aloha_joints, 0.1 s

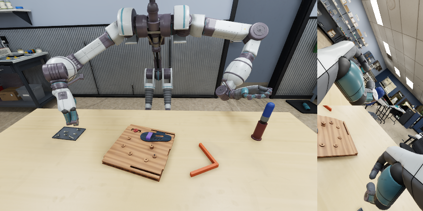R joints 57 57 -33 104 63 -64 1, 722 -332 133, 0 -1 -100, 87 50 -1, 2, tips 24 42 134, 27 74 136, 9 54 93. L joints 71 83 -103 115 129 99 40, 556 590 200, 98 1 18, 5 -97 -23, 16, tips 24 -33 133, 26 -84 135, 9 -54 93. Torso joints 467. Base. Camera 1233 127 550, -85 -9 -52, -8 100 -3
[1.246, 1.448, -1.789, 2.005, 2.254, 1.731, 0.692, 0.13, 0.024, -0.033, 0.133, 0.026, -0.084, 0.135, 0.009, -0.054, 0.093, 0.995, 0.988, -0.577, 1.823, 1.107, -1.114, 0.010, 0.02, 0.024, 0.042, 0.134, 0.027, 0.074, 0.136, 0.009, 0.054, 0.093, 0.467, 0.000, 0.000, 0.000]

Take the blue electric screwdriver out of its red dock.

[1.242, 1.389, -1.751, 1.985, 2.366, 1.823, 0.763, 0.13, 0.025, -0.032, 0.133, 0.026, -0.083, 0.135, 0.009, -0.054, 0.093, 0.995, 0.988, -0.577, 1.822, 1.108, -1.113, 0.009, 0.02, 0.024, 0.042, 0.134, 0.027, 0.075, 0.136, 0.009, 0.054, 0.092, 0.467, 0.000, 0.000, 0.000]
